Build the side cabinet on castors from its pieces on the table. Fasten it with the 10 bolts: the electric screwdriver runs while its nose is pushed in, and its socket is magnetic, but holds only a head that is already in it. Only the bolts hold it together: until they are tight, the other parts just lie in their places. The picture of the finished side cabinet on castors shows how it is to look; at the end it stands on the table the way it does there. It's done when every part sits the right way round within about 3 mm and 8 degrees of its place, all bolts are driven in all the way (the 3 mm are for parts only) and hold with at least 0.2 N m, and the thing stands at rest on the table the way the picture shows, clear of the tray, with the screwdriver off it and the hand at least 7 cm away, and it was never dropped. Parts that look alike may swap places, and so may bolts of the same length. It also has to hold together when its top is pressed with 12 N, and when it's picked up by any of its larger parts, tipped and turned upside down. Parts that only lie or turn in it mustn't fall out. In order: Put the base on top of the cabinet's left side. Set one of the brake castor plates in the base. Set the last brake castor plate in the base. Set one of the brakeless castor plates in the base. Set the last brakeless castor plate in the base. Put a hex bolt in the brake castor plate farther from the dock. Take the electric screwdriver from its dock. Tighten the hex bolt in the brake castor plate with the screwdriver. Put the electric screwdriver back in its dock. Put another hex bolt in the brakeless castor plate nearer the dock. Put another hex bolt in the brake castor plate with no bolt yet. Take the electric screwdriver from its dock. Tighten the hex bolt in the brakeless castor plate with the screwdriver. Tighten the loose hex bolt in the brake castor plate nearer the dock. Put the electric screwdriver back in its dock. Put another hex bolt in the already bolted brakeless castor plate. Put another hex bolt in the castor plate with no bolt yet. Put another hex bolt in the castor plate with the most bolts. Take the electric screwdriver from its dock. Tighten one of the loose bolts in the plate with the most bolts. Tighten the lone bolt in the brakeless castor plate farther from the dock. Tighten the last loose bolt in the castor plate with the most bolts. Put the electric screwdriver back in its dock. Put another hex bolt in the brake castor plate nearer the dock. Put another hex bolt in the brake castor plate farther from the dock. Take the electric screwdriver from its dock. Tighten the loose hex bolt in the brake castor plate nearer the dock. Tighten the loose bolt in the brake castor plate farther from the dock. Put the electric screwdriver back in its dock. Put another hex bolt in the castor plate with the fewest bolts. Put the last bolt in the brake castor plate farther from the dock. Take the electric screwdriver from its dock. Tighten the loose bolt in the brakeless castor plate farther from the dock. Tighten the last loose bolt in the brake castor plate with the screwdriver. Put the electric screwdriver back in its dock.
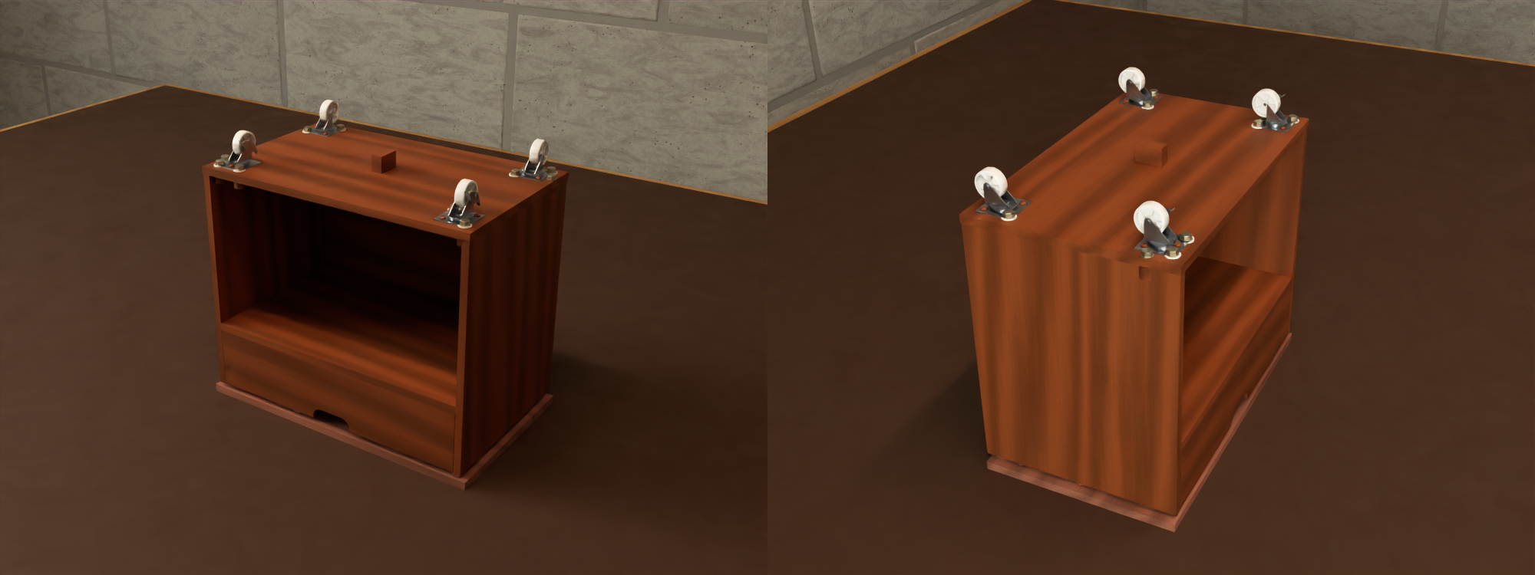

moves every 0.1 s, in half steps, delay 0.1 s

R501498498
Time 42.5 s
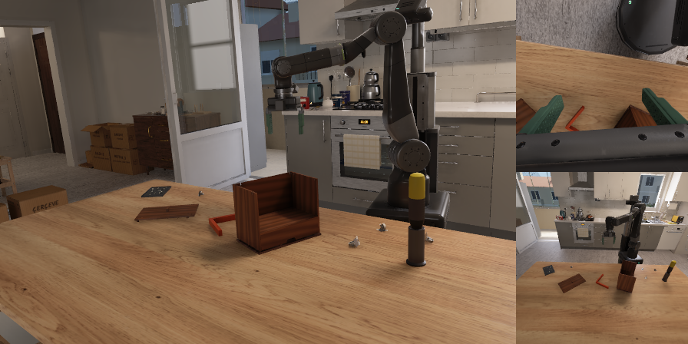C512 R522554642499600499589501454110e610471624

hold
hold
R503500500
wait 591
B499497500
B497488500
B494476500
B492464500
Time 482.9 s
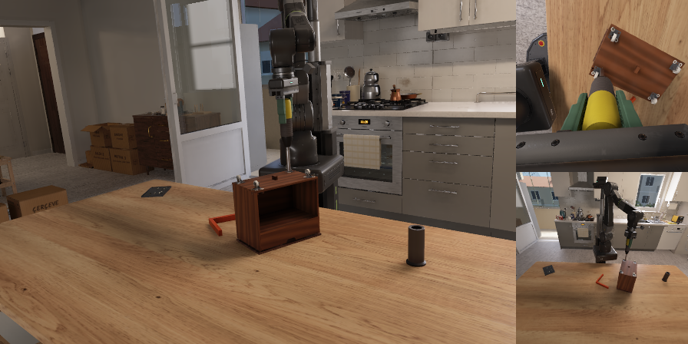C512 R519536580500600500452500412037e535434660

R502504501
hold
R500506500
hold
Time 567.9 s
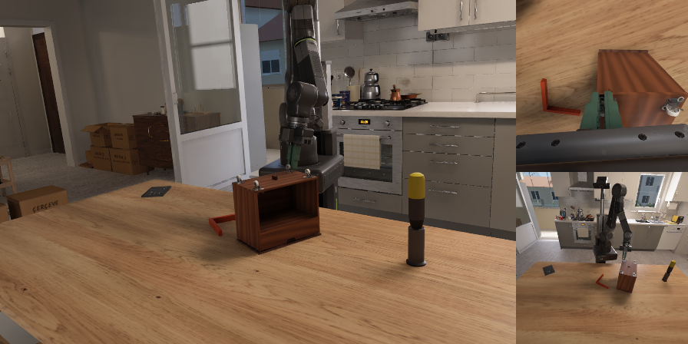C512 R522575587481597486560500420006e539438639

hold
hold
R502498501
R503494502
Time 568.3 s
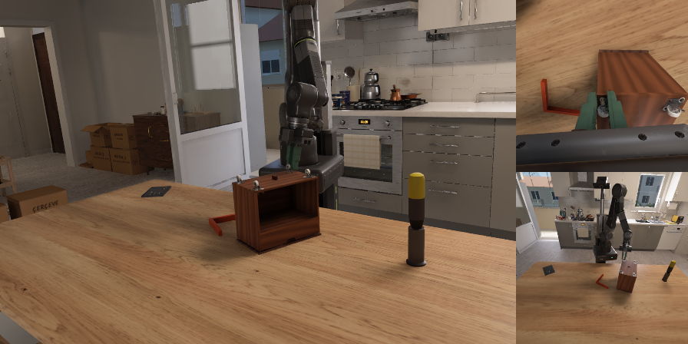C512 R522575588481597486560501420014e539438639

R505490504
R506484505
R506480505
R502478504
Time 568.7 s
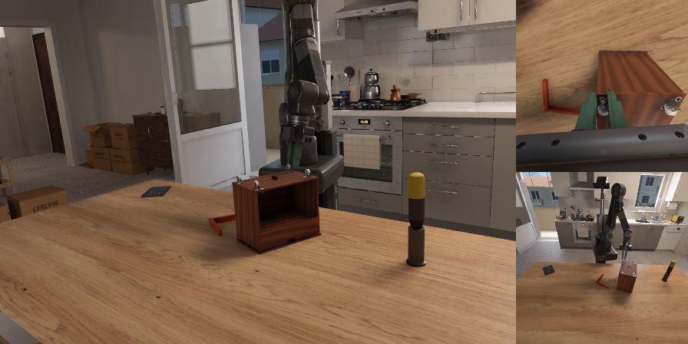C512 R523573588481597486560500420014e539437642

R497480500
R492486497
R491492493
R491496493
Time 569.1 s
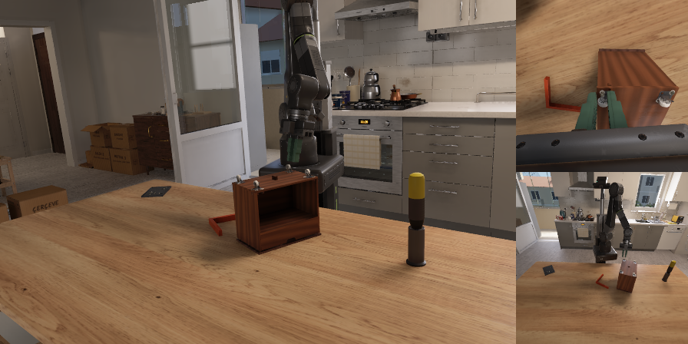C512 R522569588481597486560500420014e538436647

R492498497
hold
hold
R500500500
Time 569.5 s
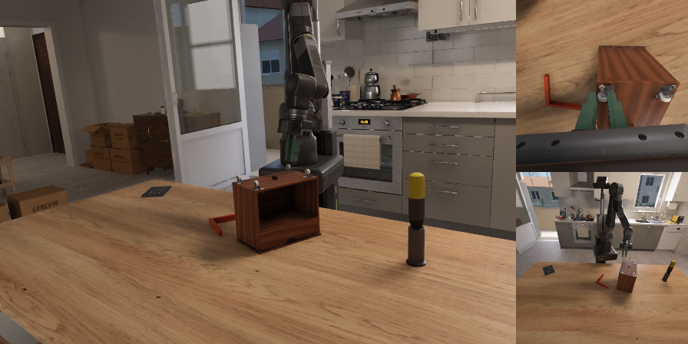C512 R521568587481597486560500420014e538436647

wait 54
R499498502500500500514
R495488506
R489476514501504498500
R475472529502512497500
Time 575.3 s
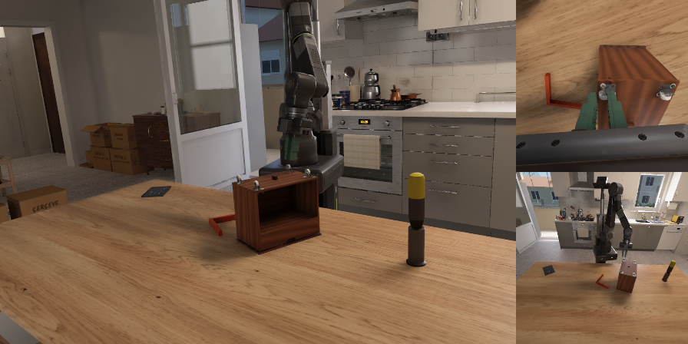C512 R520566588481597486560501420014e538436648

R461476543505524496500
R453486554506532495500
R449494559508534493500
R447498562508534493500
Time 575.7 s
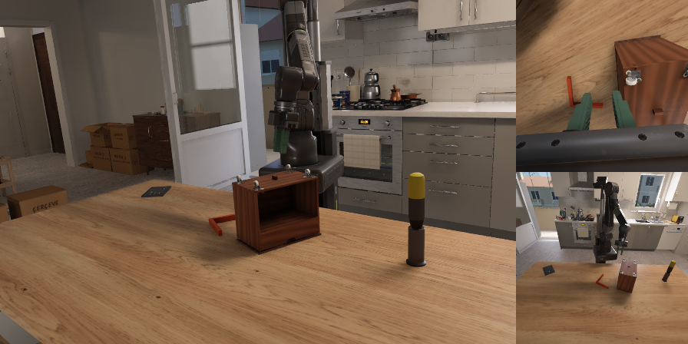C512 R512562598483598493544502410028e535435658

R448500564509536492500
R449502562507536491500
R449504559507534491500
R448508561506534489500
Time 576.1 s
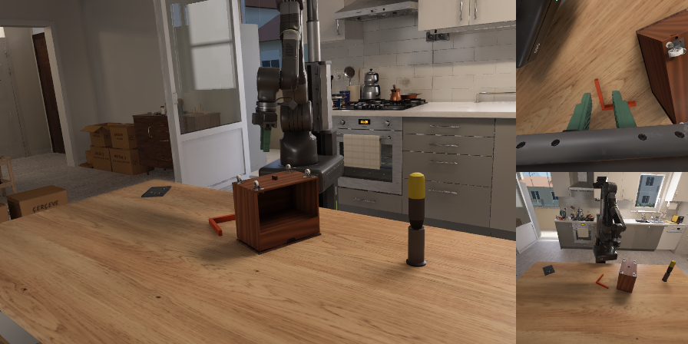C512 R500562611489599502519504402028e534434662

R446508560506536489500
R448508561506536489500
R448510561504534488500
R447512558504534488500
